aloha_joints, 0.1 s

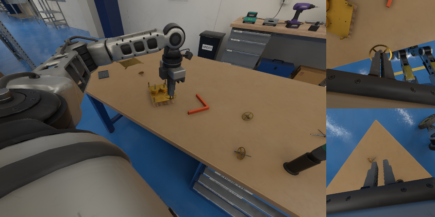R joints 92 59 -91 66 91 -92 124, 507 -452 190, 0 0 -100, -89 45 0, 14. L joints 76 63 -69 105 87 -99 18, 425 309 192, -1 -2 -100, -37 -93 2, 4. Torso joints 392. Base. Head 42 45. Camera 100 55 507, 52 48 -71, 67 -74 0
[1.320, 1.108, -1.206, 1.832, 1.517, -1.729, 0.320, 0.04, 1.607, 1.030, -1.581, 1.151, 1.580, -1.599, 2.161, 0.12, 0.392, 0.000, 0.000, 0.000, 0.741, 0.787]

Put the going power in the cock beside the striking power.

[1.293, 1.125, -1.210, 1.729, 1.485, -1.692, 0.264, 0.00, 1.607, 1.030, -1.581, 1.151, 1.580, -1.599, 2.161, 0.12, 0.392, 0.000, 0.000, 0.000, 0.739, 0.787]
